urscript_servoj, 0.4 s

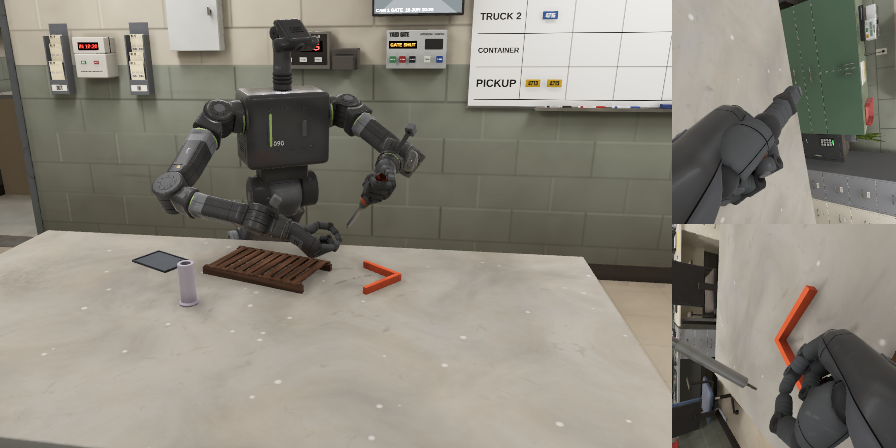R joints 53 38 -64 85 110 -26 67, 559 -22 112, -5 100 5, 77 7 -63, 0, tips 18 39 106, 20 53 107, 6 43 69, -10 42 59, -21 39 55. L joints 70 16 -52 67 70 -32 108, 712 -39 294, 23 -97 11, -81 -13 57, 0, tips 68 -94 80, 22 -38 69, 5 -32 59, -11 -31 59, -28 -41 71. Torso joints 249. Base. Camera 1906 -591 618, -88 36 -31, 38 92 -1
servoj([0.9189, 0.6577, -1.1112, 1.4922, 1.9277, -0.4586, 1.1759]) # right
rq_move(255) # right
set_thumb([0.018, 0.039, 0.106]) # right
set_index([0.020, 0.053, 0.107]) # right
set_middle([0.006, 0.043, 0.069]) # right
set_ring([-0.010, 0.042, 0.059]) # right
set_little([-0.021, 0.039, 0.055]) # right
servoj([1.2291, 0.2827, -0.9086, 1.1698, 1.2221, -0.5589, 1.8796]) # left
rq_move(255) # left
set_thumb([0.068, -0.094, 0.080]) # left
set_index([0.022, -0.038, 0.069]) # left
set_middle([0.005, -0.032, 0.059]) # left
set_ring([-0.011, -0.031, 0.059]) # left
set_little([-0.028, -0.041, 0.071]) # left
set_torso([0.249])
set_base([0.000, 0.000, 0.0000])

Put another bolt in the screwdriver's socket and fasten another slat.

servoj([1.0398, 0.7884, -1.2717, 1.6287, 1.5992, -0.3964, 1.3572]) # right
rq_move(252) # right
set_thumb([0.018, 0.035, 0.107]) # right
set_index([0.019, 0.059, 0.108]) # right
set_middle([0.006, 0.043, 0.075]) # right
set_ring([-0.010, 0.041, 0.063]) # right
set_little([-0.021, 0.039, 0.058]) # right
servoj([1.1385, 0.3207, -0.9023, 1.3303, 1.2805, -0.4873, 1.7264]) # left
set_thumb([0.065, -0.095, 0.080]) # left
set_index([0.023, -0.041, 0.064]) # left
set_middle([0.005, -0.035, 0.055]) # left
set_ring([-0.011, -0.033, 0.055]) # left
set_little([-0.028, -0.041, 0.069]) # left
set_base([0.000, 0.000, 0.0003])
